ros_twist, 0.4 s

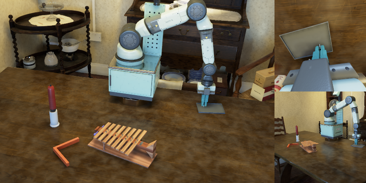R -23 405 16, 6 1 -100, 14 -99 0, 6. Camera 1684 339 1072, -84 -16 -51, -21 98 4

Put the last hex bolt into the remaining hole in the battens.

twist: {linear: {x: 0.038, y: -0.032, z: 0.075}, angular: {x: -0.01, y: 0.10, z: 0.19}}
gripper: {position: 0.000}
